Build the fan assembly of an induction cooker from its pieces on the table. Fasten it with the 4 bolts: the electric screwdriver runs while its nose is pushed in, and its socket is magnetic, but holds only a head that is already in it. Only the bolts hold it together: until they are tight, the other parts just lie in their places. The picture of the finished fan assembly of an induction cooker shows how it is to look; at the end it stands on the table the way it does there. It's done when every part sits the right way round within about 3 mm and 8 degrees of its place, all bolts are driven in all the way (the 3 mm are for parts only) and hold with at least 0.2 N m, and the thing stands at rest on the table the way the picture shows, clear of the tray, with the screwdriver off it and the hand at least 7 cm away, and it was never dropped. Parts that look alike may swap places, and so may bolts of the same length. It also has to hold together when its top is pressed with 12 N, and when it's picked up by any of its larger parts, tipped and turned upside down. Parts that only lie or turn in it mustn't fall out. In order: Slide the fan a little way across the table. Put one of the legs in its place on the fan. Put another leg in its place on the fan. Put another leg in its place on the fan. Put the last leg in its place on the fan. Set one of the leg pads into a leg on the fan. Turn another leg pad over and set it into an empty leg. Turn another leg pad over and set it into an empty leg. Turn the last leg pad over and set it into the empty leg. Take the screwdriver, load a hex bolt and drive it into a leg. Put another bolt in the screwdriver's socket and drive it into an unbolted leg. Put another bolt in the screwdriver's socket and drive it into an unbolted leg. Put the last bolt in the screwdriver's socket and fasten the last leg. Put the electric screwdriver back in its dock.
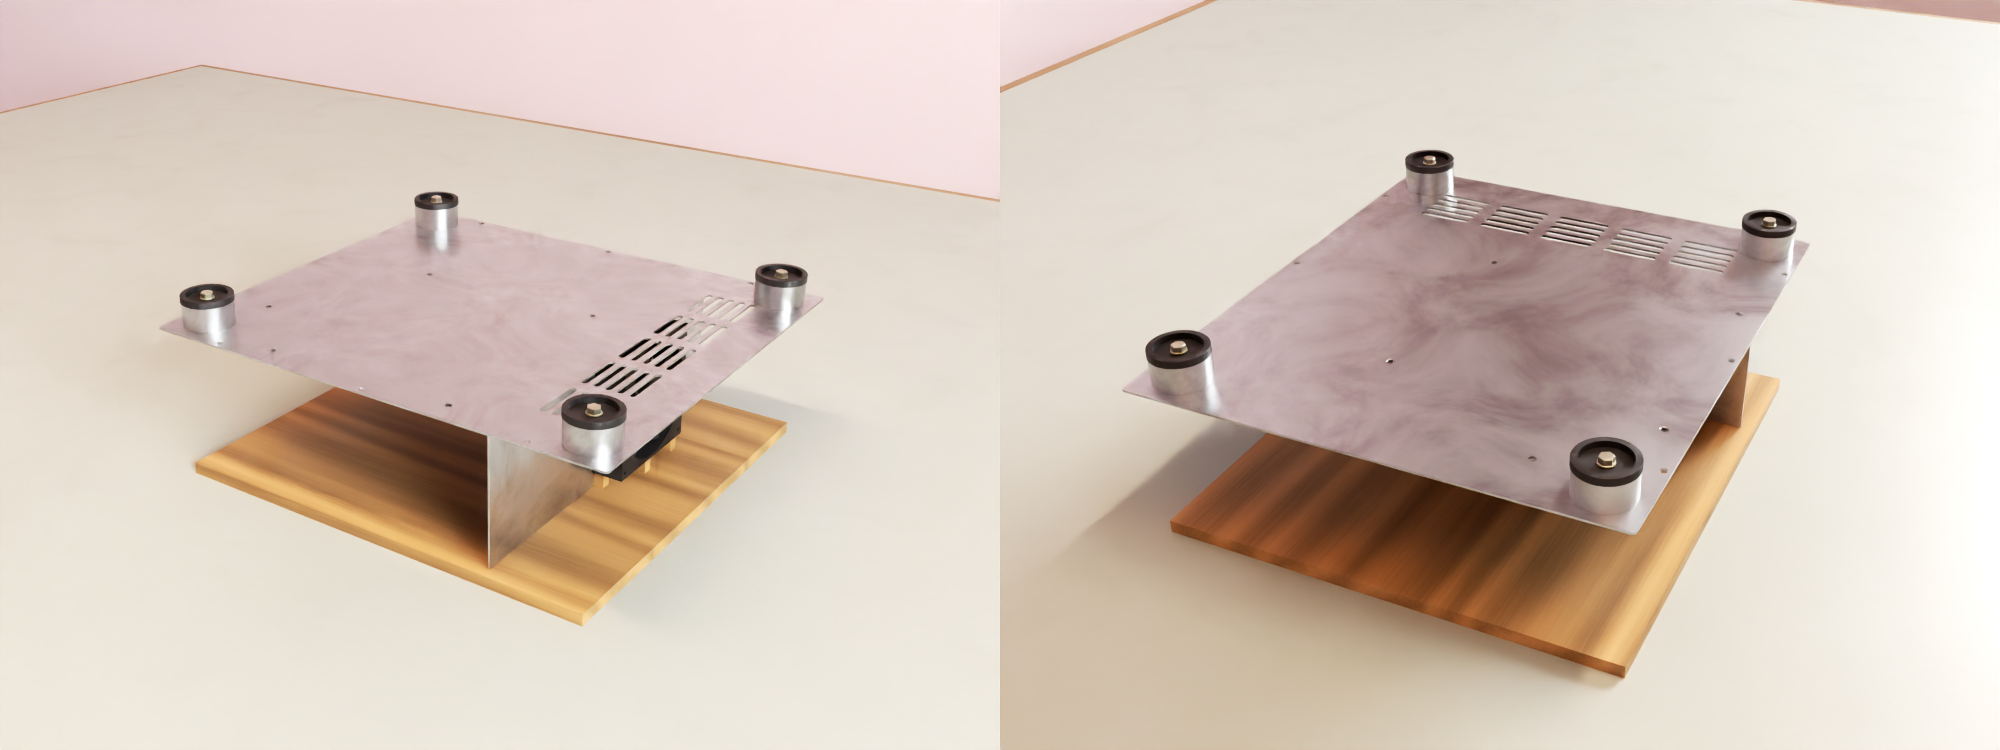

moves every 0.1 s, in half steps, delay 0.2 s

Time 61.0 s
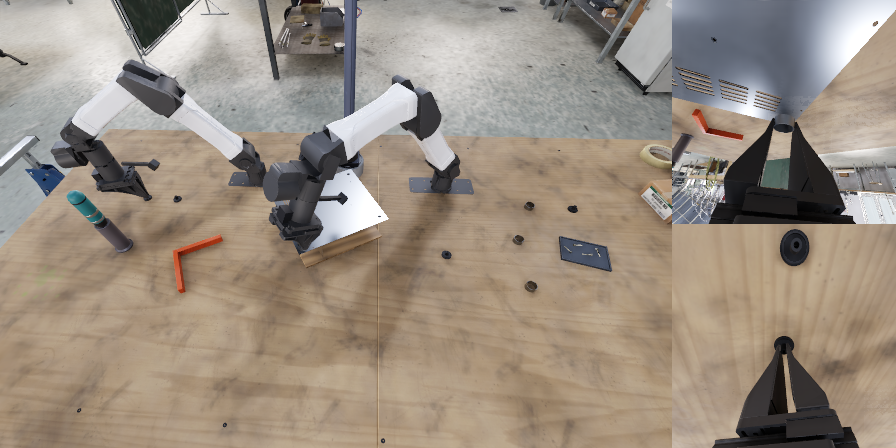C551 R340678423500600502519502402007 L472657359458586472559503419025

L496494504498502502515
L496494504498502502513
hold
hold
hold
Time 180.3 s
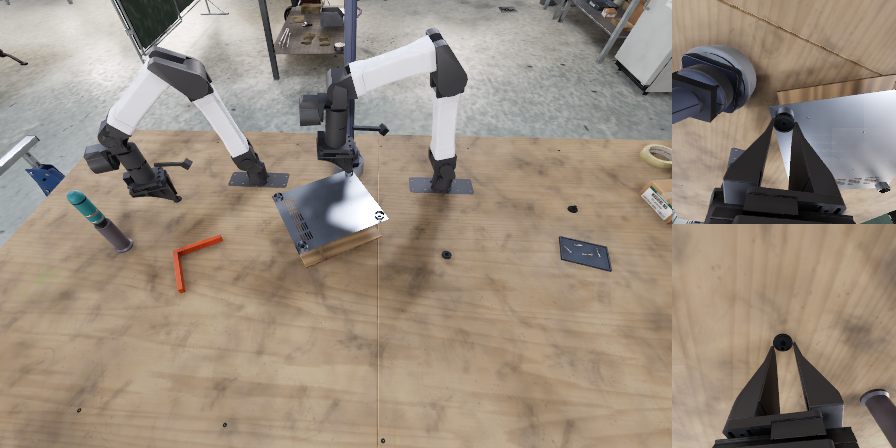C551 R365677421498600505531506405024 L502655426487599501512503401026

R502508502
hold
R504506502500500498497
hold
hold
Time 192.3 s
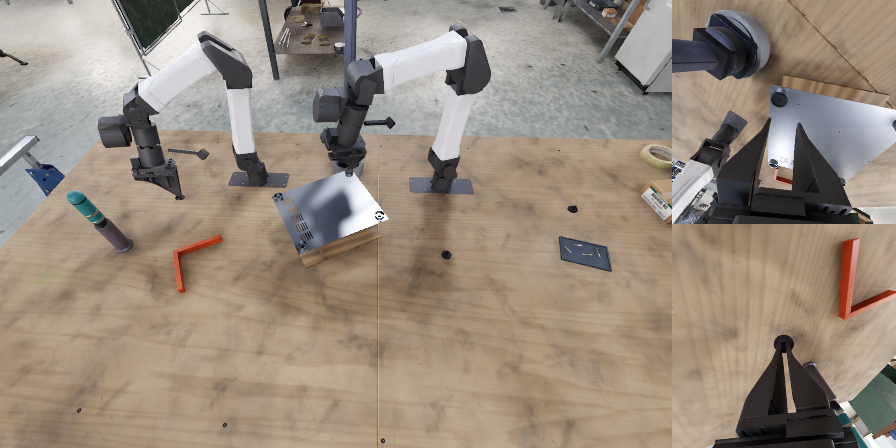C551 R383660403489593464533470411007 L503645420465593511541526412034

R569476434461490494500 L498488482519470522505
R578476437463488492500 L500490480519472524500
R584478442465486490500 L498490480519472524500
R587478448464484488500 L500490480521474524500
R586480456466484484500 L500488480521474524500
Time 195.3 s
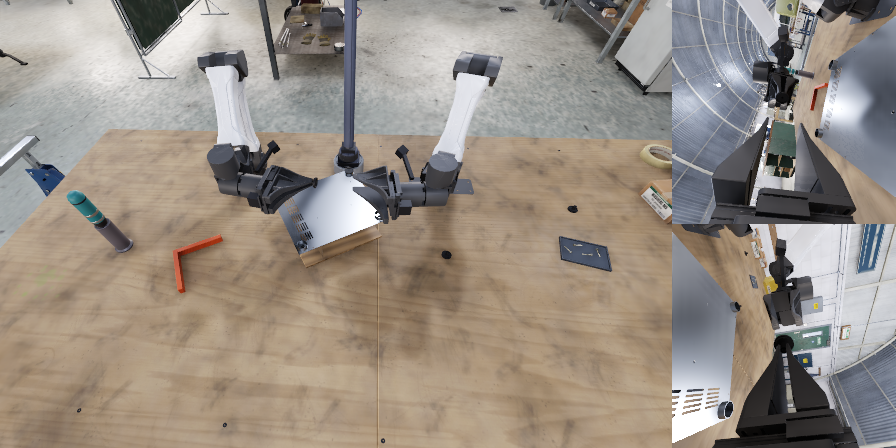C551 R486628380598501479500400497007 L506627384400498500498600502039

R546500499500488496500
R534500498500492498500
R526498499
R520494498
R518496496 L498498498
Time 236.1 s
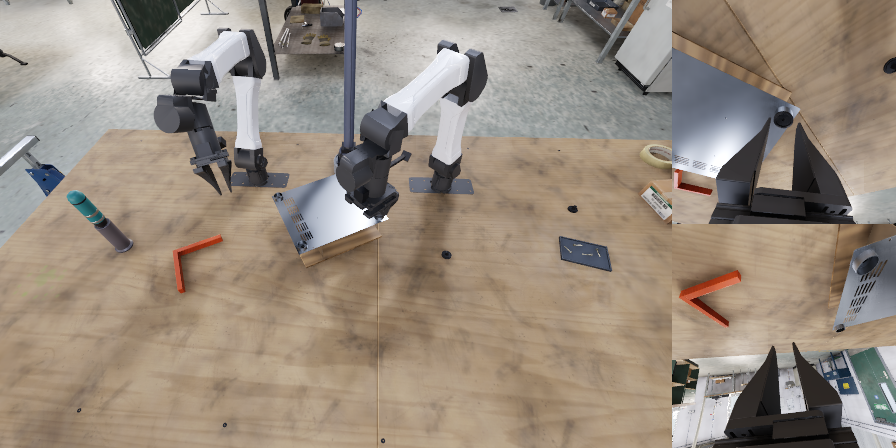C551 R427638383521580443596495528022 L522652381490599493570502429034

R543496491488510463500 L551500472500476498500
R545496489490508463500 L563512467500470498490
R549498491492506463500 L577524465502464498500
R551496492494506462500 L583530465504462498500
R552494494494504462500 L587534468504462496500
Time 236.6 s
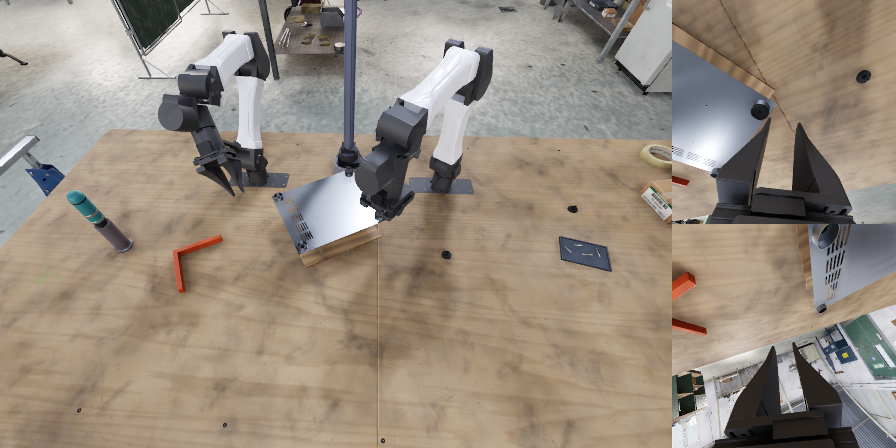C551 R437637381536567435593471522022 L533651375492599492582502442024

R549492493494502462516 L586532473504464496500
R547492493496500460500 L586528473504464498500
R548492495500498460500 L580524473504466498500
R550490497502496460500 L572526474504468498500
R552490496502494462500 L562532479506472499500
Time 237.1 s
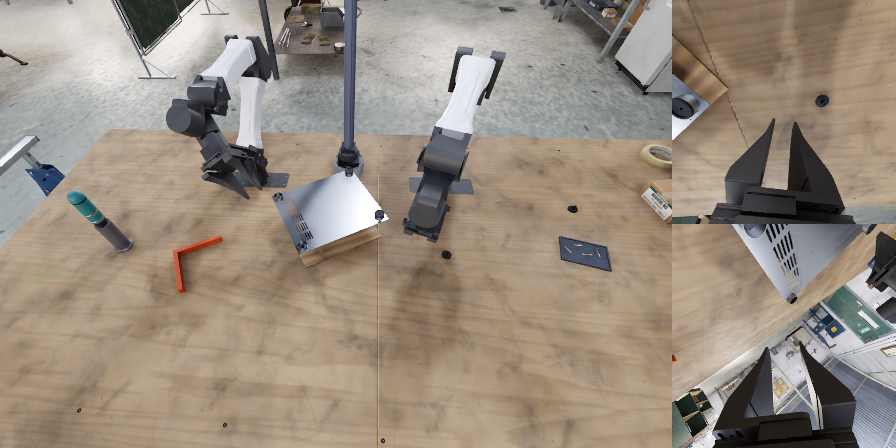C551 R448636379552550431580444520038 L554659367497600494595501470024

R552494496504492461500 L553538486506476499500
R550494499508490461500 L543538491506482499500
R548494501510488463500 L531536493504488500500
R549492503510486465500 L520534496502492500500
R549492503512484464500 L510530499
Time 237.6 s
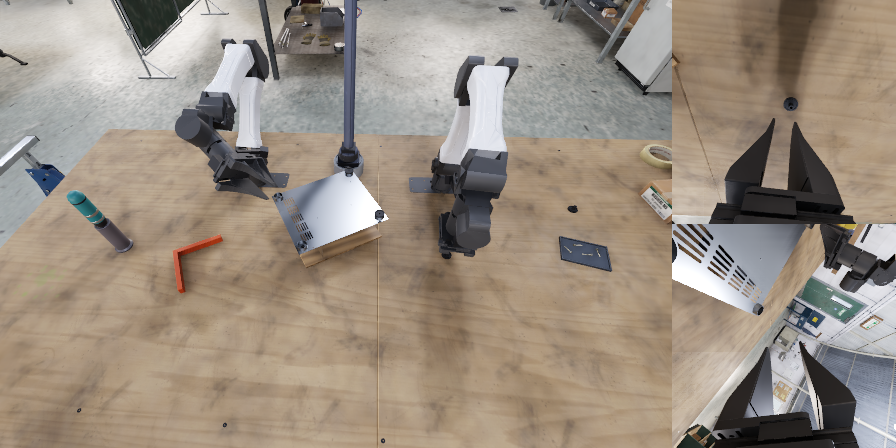C551 R460633377569533436557421521038 L567665363499600496599501489024

R549494505514484466500 L506524501
R547494507515482468500 L504520502
R547492511515478470500 L504516504
R545492511517476470500 L502512502
R546496513519476472500
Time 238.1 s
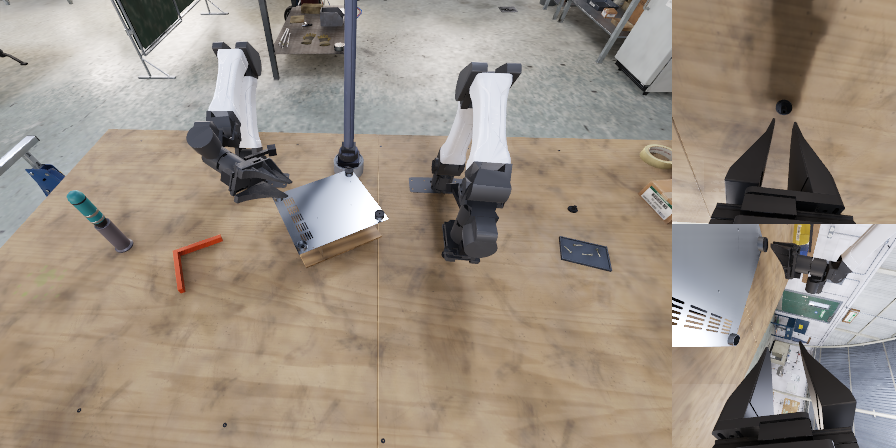C551 R471630378583517447531407518038 L568670362499600496600501492024

R544498515519476476500
R544498515520476480500 L502506502
R542494512518476482500 L500504502
R541494510514478484500
R543496507513480489500 L500502502
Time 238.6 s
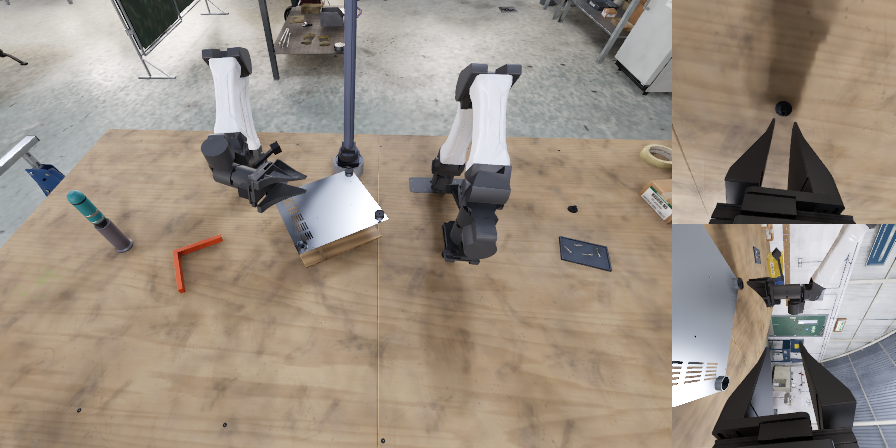C551 R481628380594505465508401508038 L568670362499600496600501492024

R543498505511484491500
R543496503509488493500
R541494504505492493500 L500502500
R534494502502494496500
R524496499 L500500500500498500500
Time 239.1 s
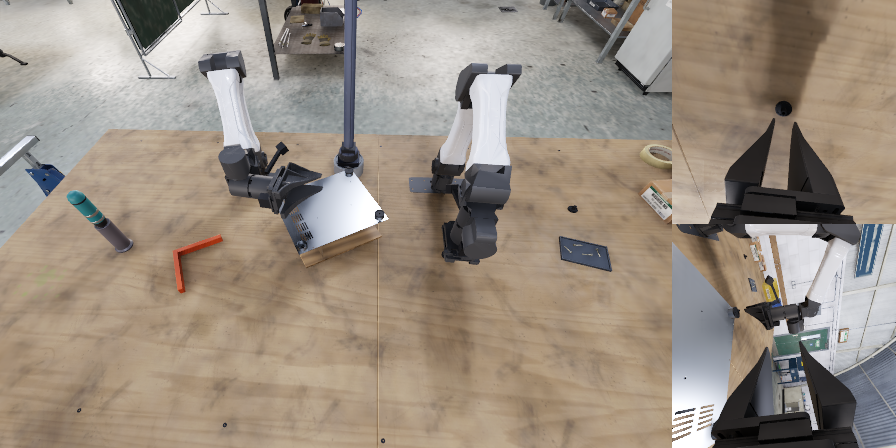C551 R491628381598500478499400497038 L568670363499600496600501492024

R516496496
R511496495
hold
hold
hold
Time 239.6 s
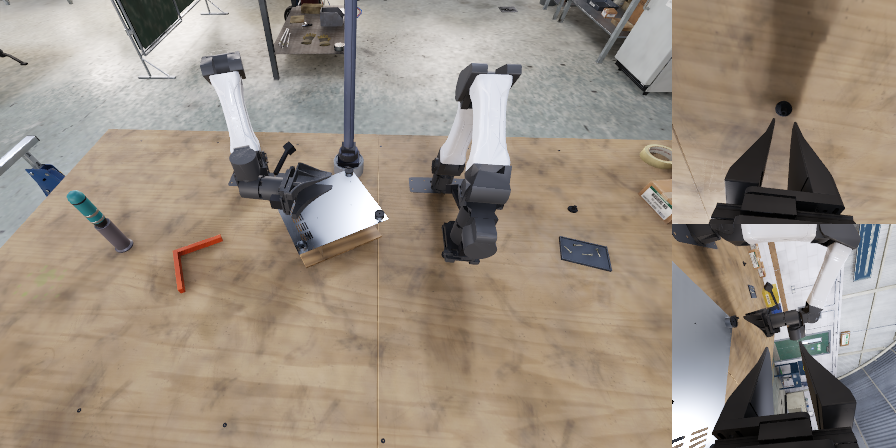C551 R495628381598499480498400497038 L568670362499600496600501492024

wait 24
L500506500500500500500
L498516500502502500500
L496528502
L498536504
L497536506
L497532506
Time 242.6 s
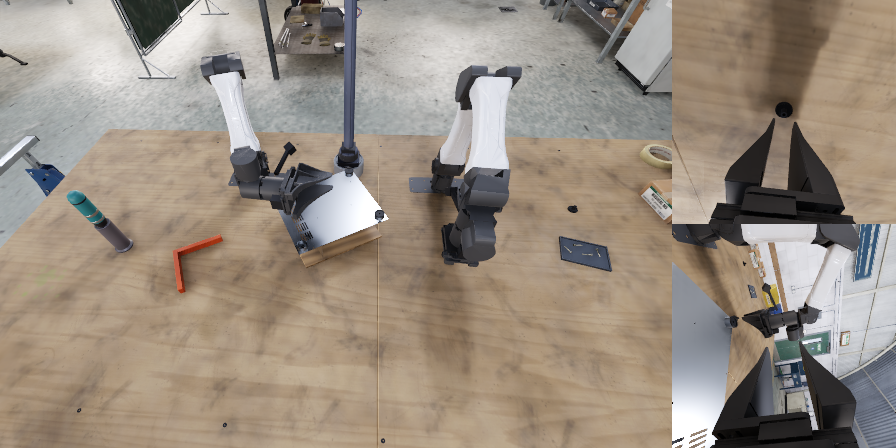C551 R495628381598499480498400497038 L568674362499600496600501492024

L496524504
L498518502
L498514502
hold
L498508504502500500484
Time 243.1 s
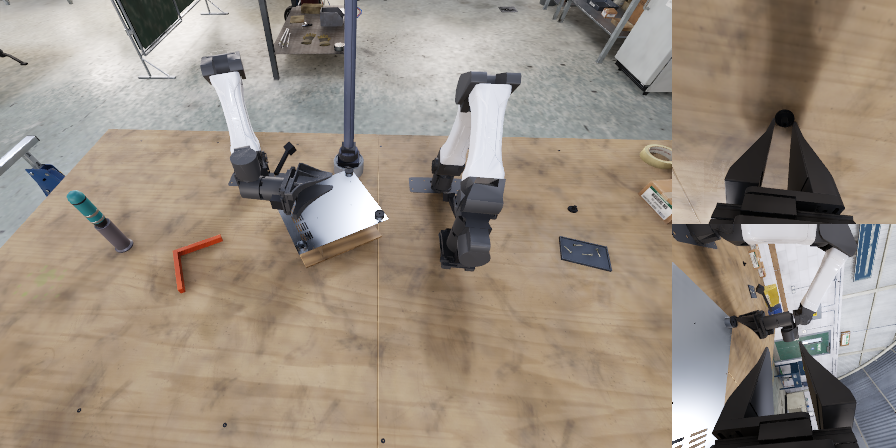C551 R495628381598499480498400497038 L568678362499600496600501491024

L500506504
hold
L498506504502500500497
hold
hold
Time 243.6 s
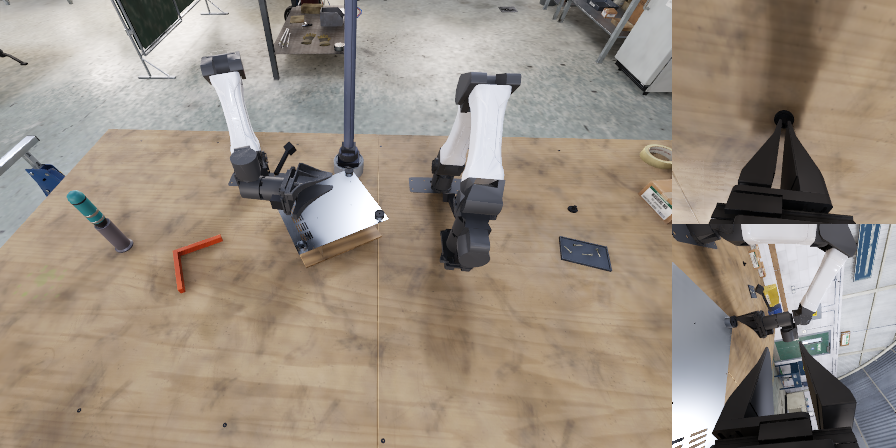C551 R495628381598499480498400497038 L568678362499600496600501492008

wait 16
L500504502
L500490500500498502500
L498474498498496502500
L496456496494494505500
L491446495489492509500
L485448496486490516500
L478456500484486520500
L470462505483482524500
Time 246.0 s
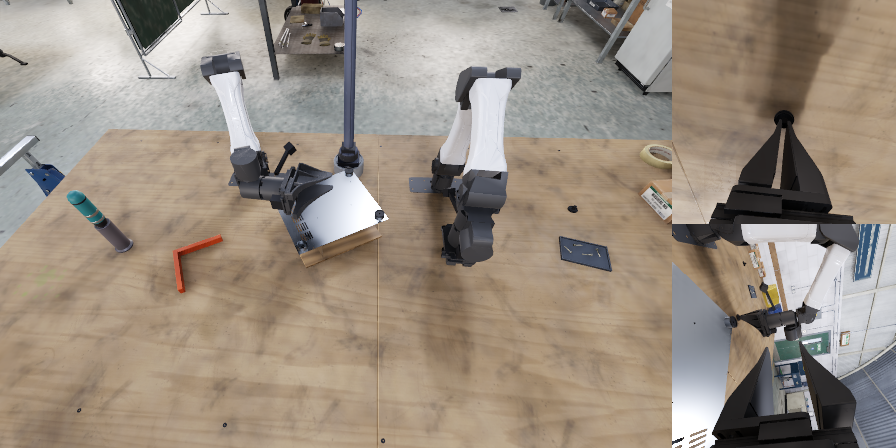C551 R495628381598499480498400497038 L567671363496600494600504495008

L465470510483482528500
L463474510483482532500
L462476506484482534500
L460476504484482534500
L460474504484484534500
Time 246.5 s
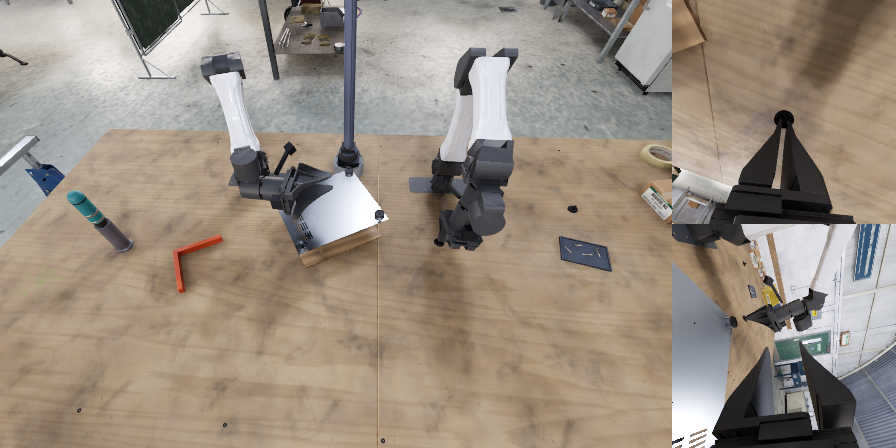C551 R495628381598499480498400497038 L559663364476595479596526506008

L458472505486488536500
L458472505486488538500
L456472505488490540500
L456470507488492540500
L456470505488494540500
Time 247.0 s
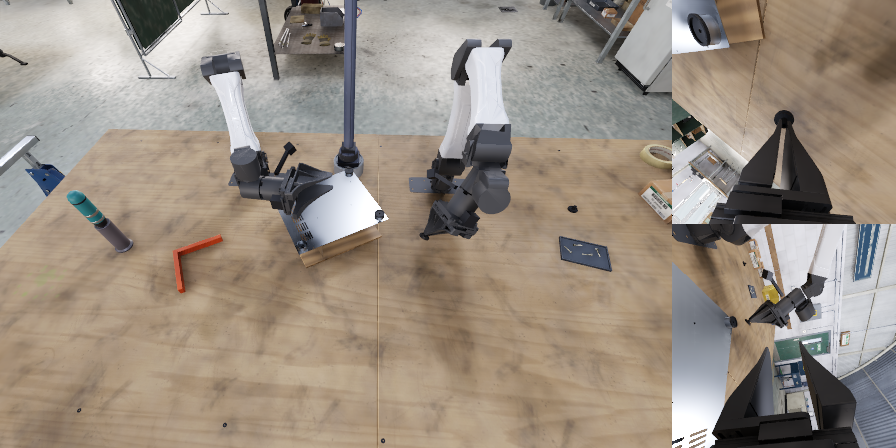C551 R495628381598499480498400497038 L549657365453581465584553511008

L456470505490496539500
L457468509492500539500
L457466513492504539500
L455464515494506541500
L453462515496508541500
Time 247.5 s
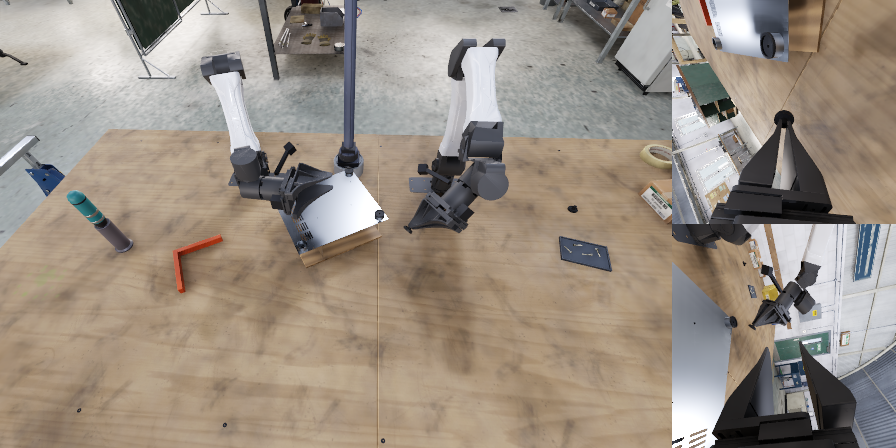C551 R495628381598499480498400497038 L539650367432560458562578509008

L451464515498512538500
L451468515500516538500
L452468519500520536500
L454468525502522534500
L457466531503526532500
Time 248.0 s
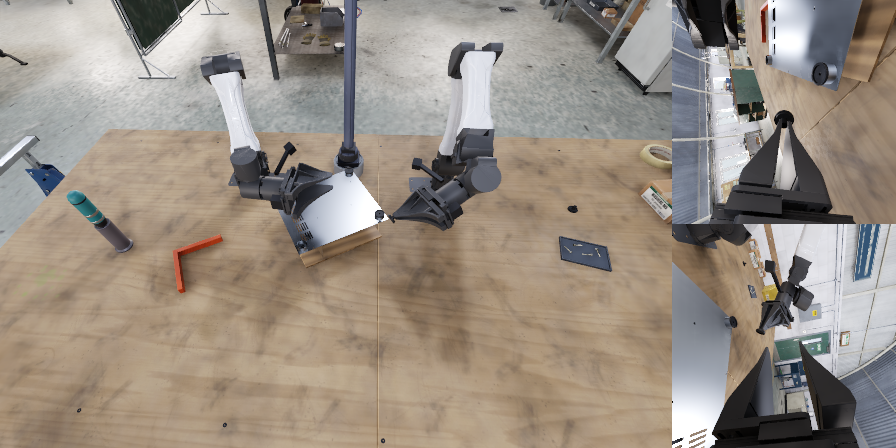C551 R495628381598499480498400497038 L528642370413534463535594503008

L459468531507528529500
L459470533507530527500
L462470536507532523500
L462472536504532520500
L462472534504530516500
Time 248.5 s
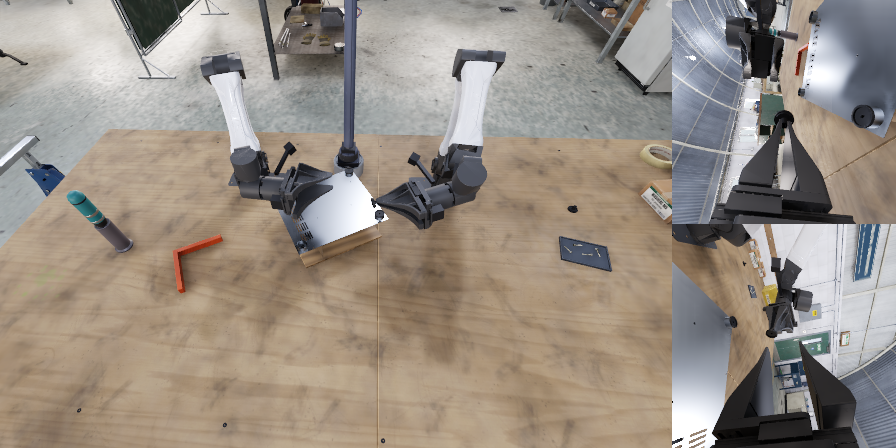C551 R495628381598499480498400497038 L518633376402511483511599500008

L459476531503526512500
L456478525501522510500
L456484517501516508500
L459488511501512506500
L468492503
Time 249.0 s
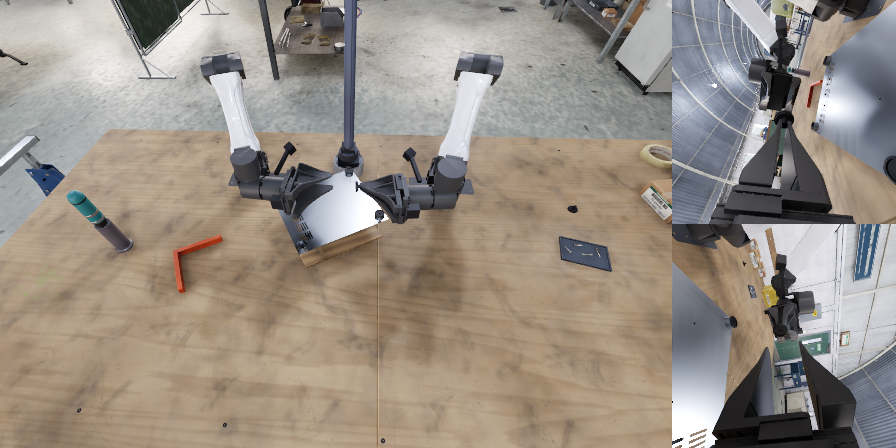C551 R495628381598499480498400497038 L508628383400500504500600502008

L476496501498504502500
L482496500
L484496500
L490496499
hold
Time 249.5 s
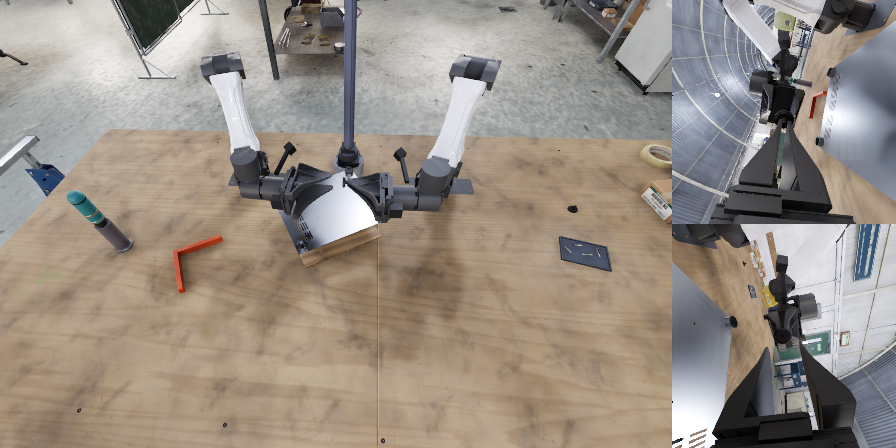C551 R495628381598499480498400497038 L502627384400498508498600502008

hold
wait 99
R508496497
R516496498
R522498498
R524498495498502498500
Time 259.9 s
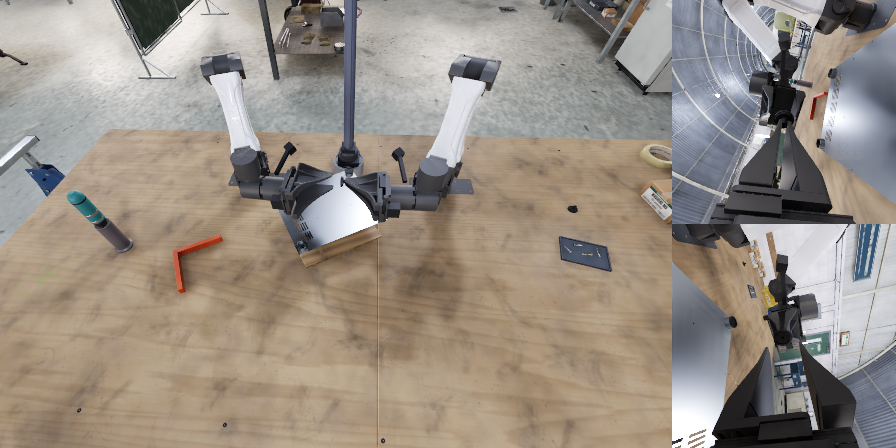C551 R496627382598499480498400497038 L502627384400498509498600502008

R523498493
R519496494
R515496494
R512494497
hold
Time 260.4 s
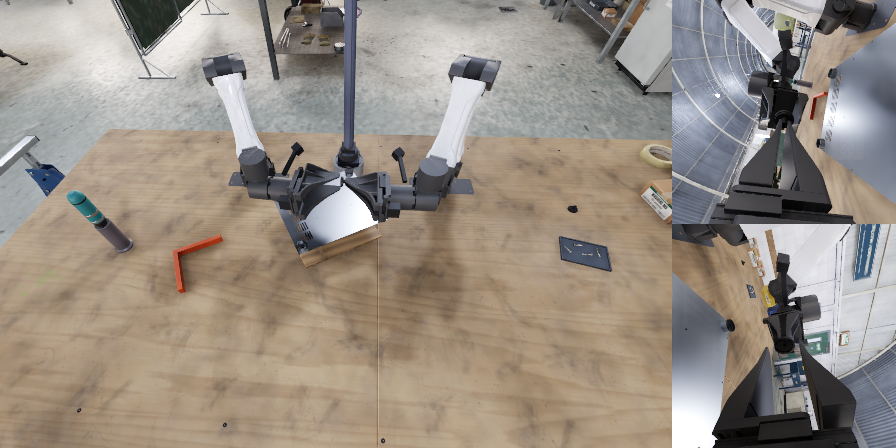C551 R500628381598498479498400497038 L502627384400498509498600502008

hold
R504496496498500500485
hold
hold
R504498498500500498496
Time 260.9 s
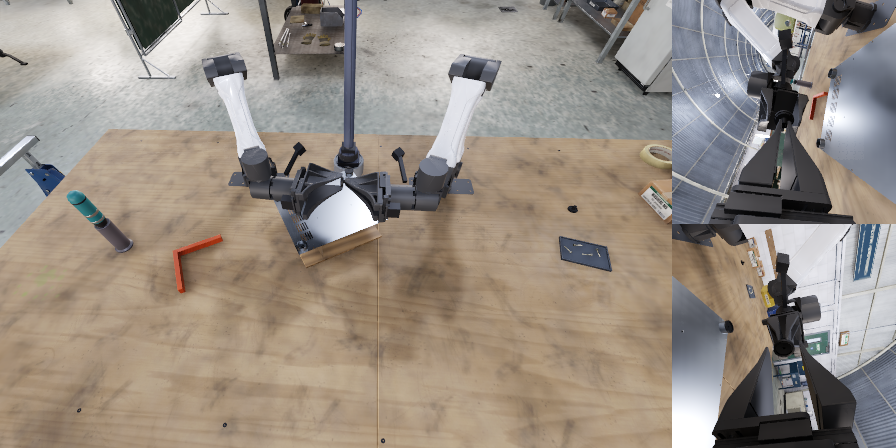C551 R501627381598498479498400498027 L502627384400498509498600502008

hold
hold
hold
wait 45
L496498498500500500515
L498498498
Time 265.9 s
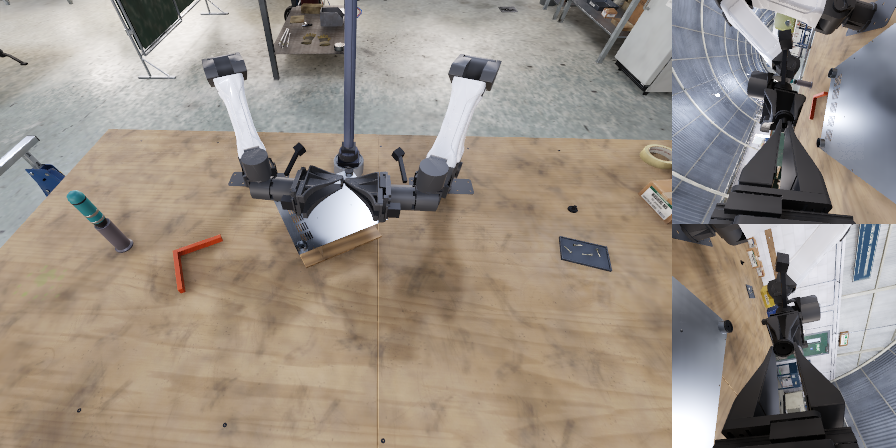C551 R501628381598498479497400498026 L502627384400498509498600502008

R502496498
R500498498 L500498500
L500498500
R490500499498500500500 L512498499
R476502499498502502500 L526500497
R469502491497508506500 L545500491498496498500
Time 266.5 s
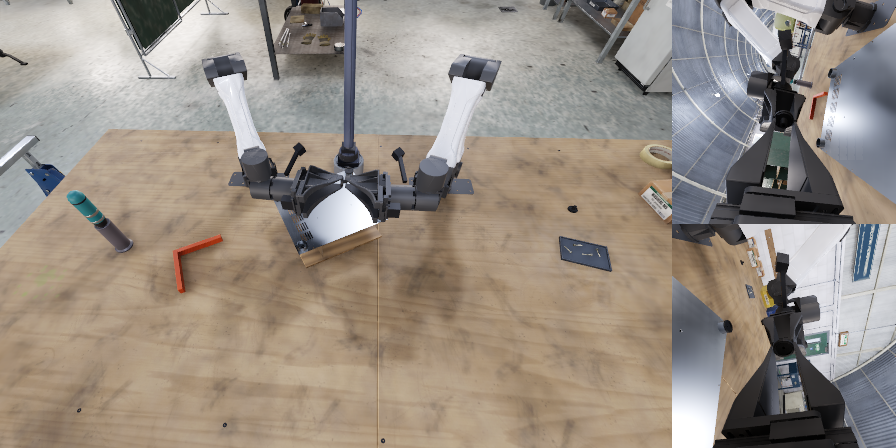C551 R500627381598498479497400498026 L503627384400498509498600502023

R470498481495512511500 L561500487498492498500
R477500474494516517500 L570500480498482496500
R480502468492520523500 L574504476499474494500
R482504464491520529500 L572510474499468494500
R482504462492520533500 L567514470499464492500
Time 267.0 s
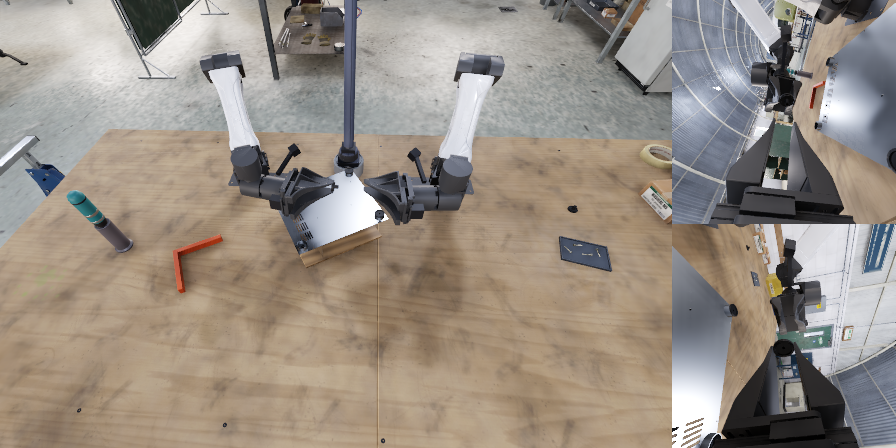C551 R495629376595508470509400500026 L516627379400501497501600501023

R484506468492516535500 L563520469499462492500
R489508473492510537500 L563520467499462490500
R487512475492506539500 L565522465499462488500
R487516475494504539500 L564518463499462488500
R487520477496502539500 L566518461498462486500
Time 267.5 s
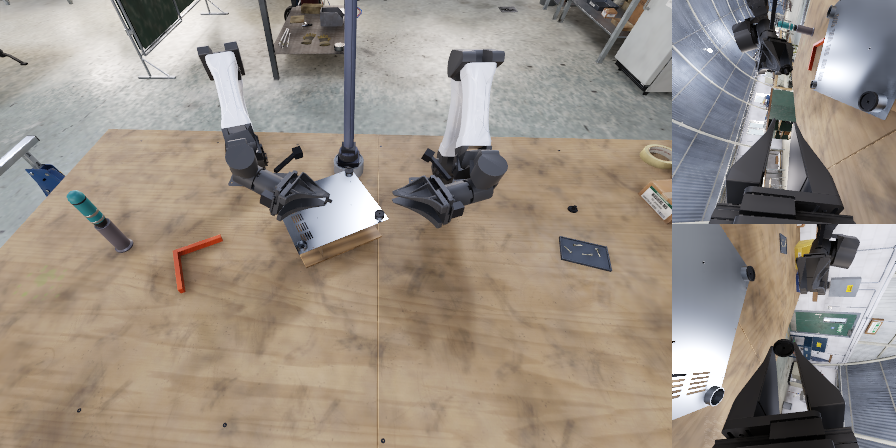C551 R491633369584534459538408503026 L532630371406508467508600501023

R486520479498500540500 L568518460500462486500
R484518484498498540500 L572518460500464484500
R484514486498494540500 L578516461500464482505
R484514486498492540500 L584514463502464482500
R484512486498490540500 L589514468504466481500
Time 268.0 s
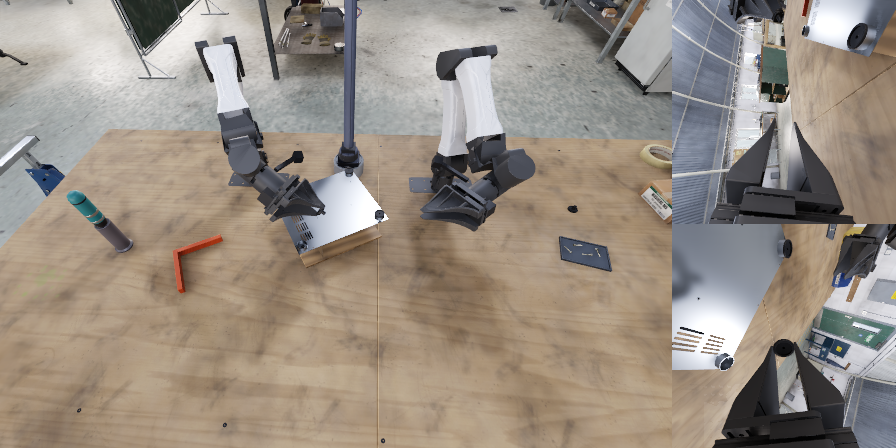C551 R487638365569559458566425505026 L549636362421519441519598506023

R485510490500488538500 L594514474506468481497
R485510490502486538500 L601518481508468481500
R485510488502484538500 L605520488510466481500
R484512486502484538500 L608518496512468481500
R487510487502482536500 L611518504514470480500
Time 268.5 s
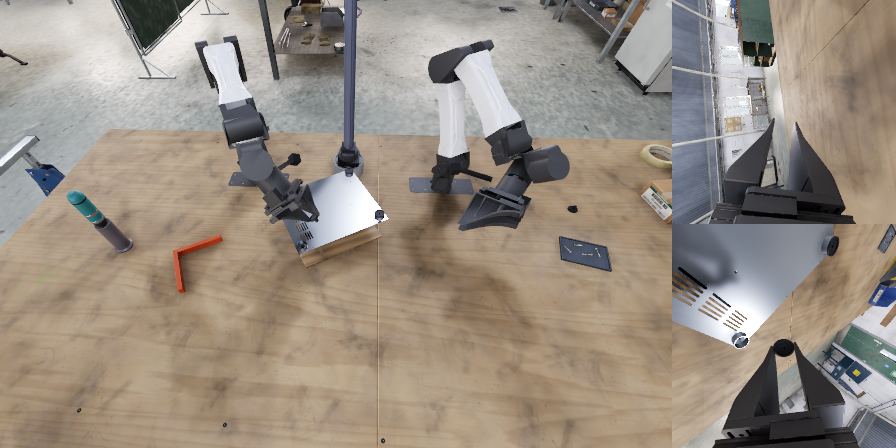C551 R483641363551579465586450512026 L572641357444533424531593518025

R487508489504480536500 L614518510516470480500
R487508489504480536500 L613518522518472482500
R485510490506480534500 L612518532520474482500
R485510494506478534500 L605518543524474483500
R487510493508478533500 L600518549526476483500
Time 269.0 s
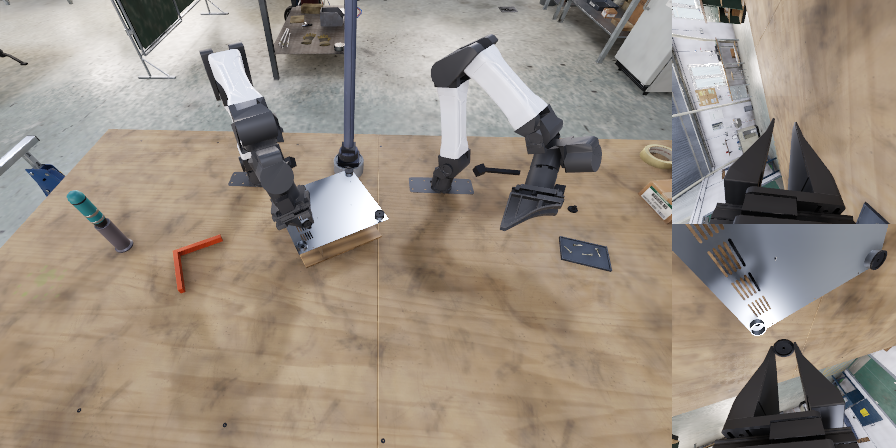C551 R479643360530592474594476525026 L599645360470551419539584538025

R489512493507478529500 L593520556527478485500
R489514491507480527500 L589522559529478485500
R489514493509482523500 L587522561531480487500
R493514495508484521500 L587518559533482488500
R495518494508486517500 L587516559533484490500
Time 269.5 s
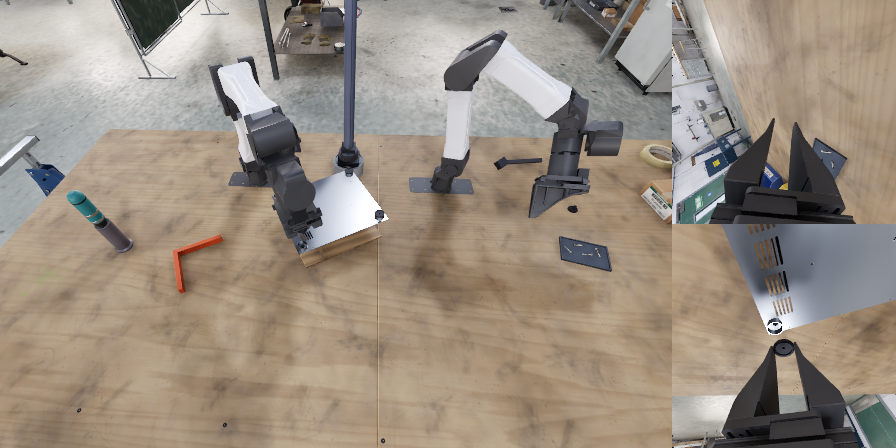C551 R475645358511598483592496540026 L621650373493570429539567563025

R495520494506488513500 L583514559535484492500
R498520496505492510500 L581512558536486494500
R500518498505496508500 L583512555538486496500
R500518498505496506500 L585512555538488498500
R498518500505496506500 L587514557538490500500
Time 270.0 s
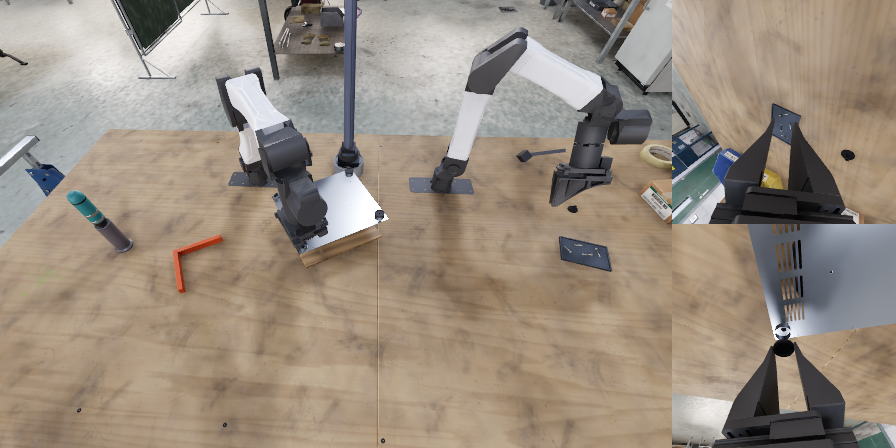C551 R474649358503599488589503546026 L641654386506588452533544584025

L582516553536492502500
L578520548535492504500
R500508502 L571524541533492506500
L564530537531494507500
R500506500502500502500 L553536526527496507500
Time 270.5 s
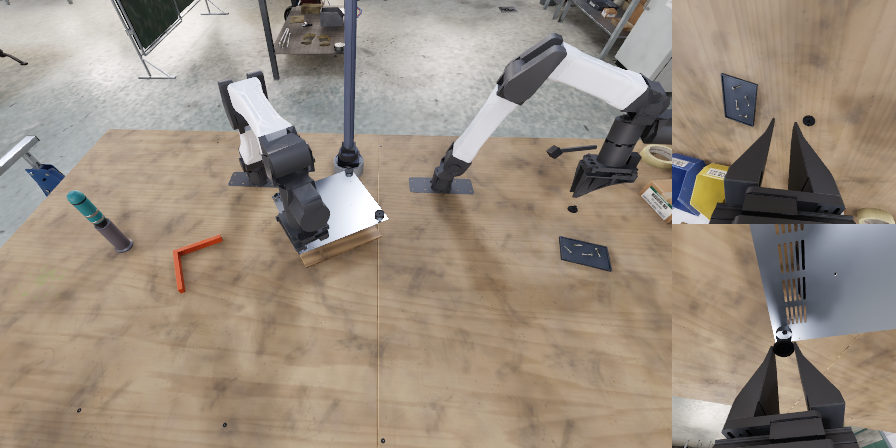C551 R474650358502599490588503547026 L661657397508598480525517595025

R500502500 L542540516523500506500
R500500500500500500500 L533540510519500504500
R502498498 L525536507512500503500
L515532504508500503500
L504528502
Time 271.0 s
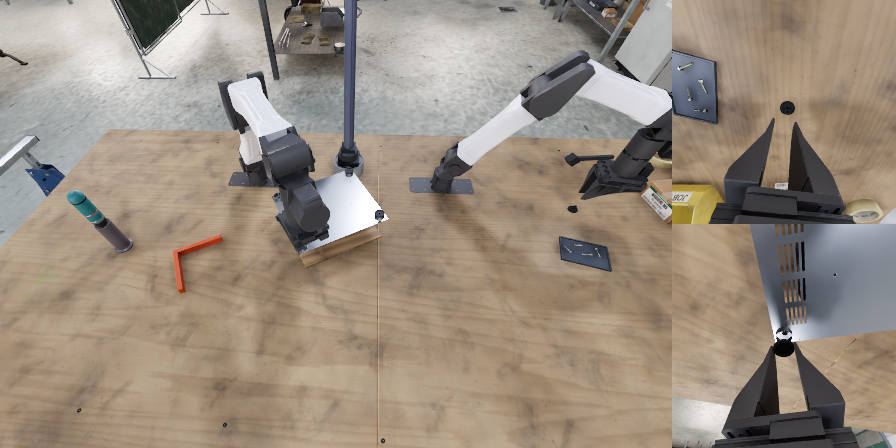C551 R474650358502599490588503547026 L671666401505600497524502597025

L502522500
L500518500502500502500
hold
L498514500
hold
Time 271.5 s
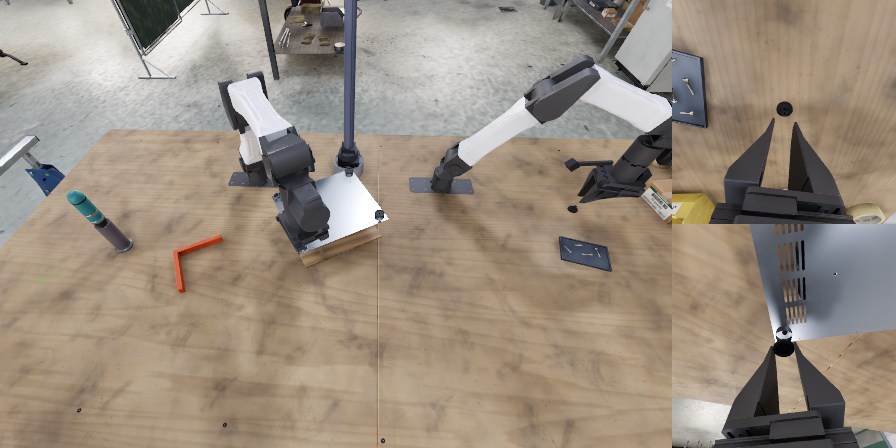C551 R474650358502599490588503547026 L672669401505600498523500597025

hold
hold
L498510500
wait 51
R500502500 L498516504
R500506500 L499522508500498502500
R502514500498500498500 L499532506
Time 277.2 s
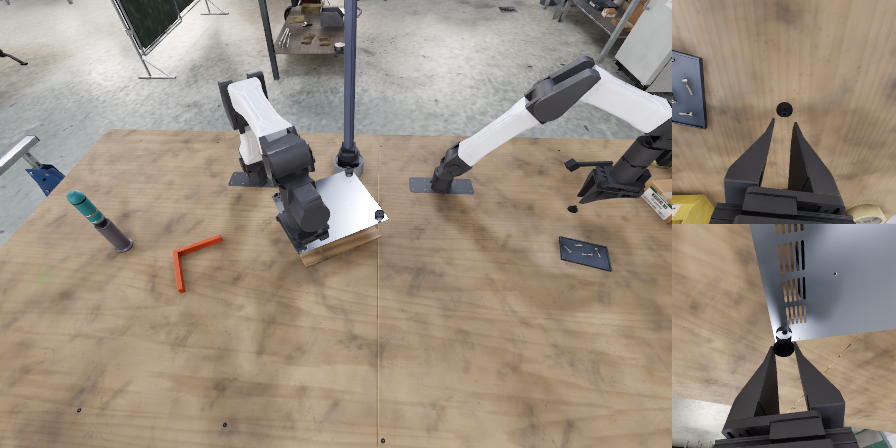C551 R474650358502599490588503547026 L672669402505600498523500597025

R500520500 L501540506
R502516502 L503540506
R504508500 L501534506
R502504498 L500528504
R500502500 L498522504
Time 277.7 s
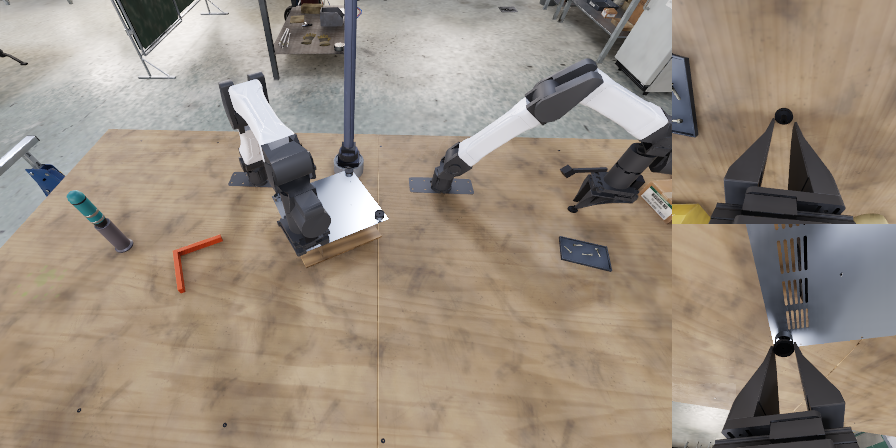C551 R474655357502599489588503547026 L672675402505600498523501597025

R498500502 L498518504
hold
R502496502
L498512504500500504483
hold
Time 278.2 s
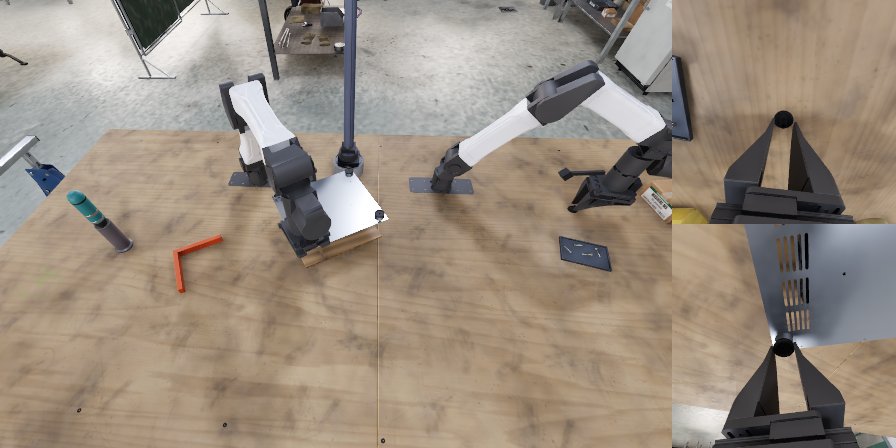C551 R474656357502599490588503547026 L672677402505600498523501597025

hold
L500506504502500502497
hold
hold
hold
hold
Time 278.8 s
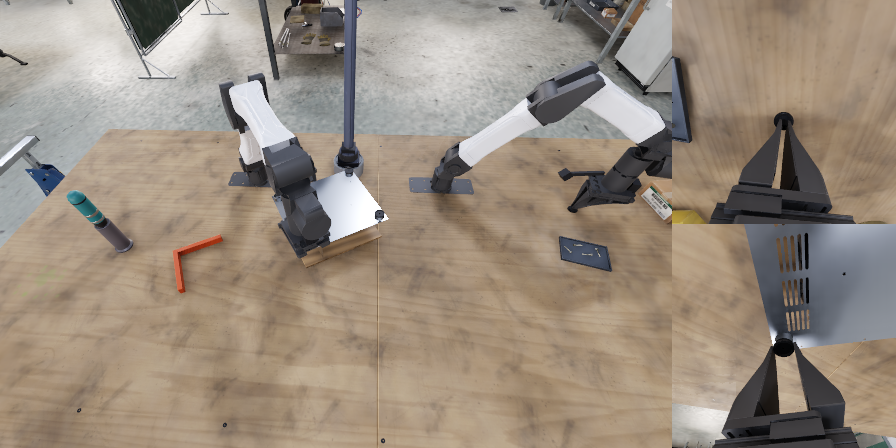C551 R474656357502599490588503547026 L672677402504600498523501597007

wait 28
R502496498
R502500496500500500500
R504500498
hold
R502506496
R500512498502500500500
hold
R500514502502500502514
R500510502502500502508
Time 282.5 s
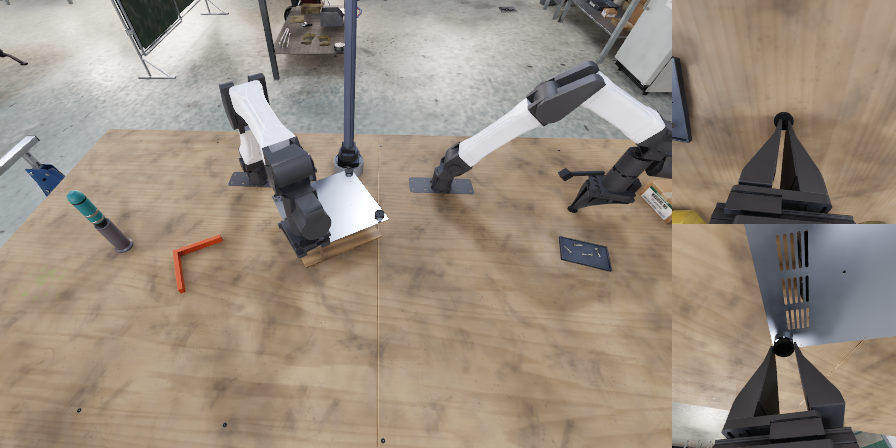C551 R474656357502599489588503547026 L672677402504600498523501597007

R498508500
hold
hold
hold
hold
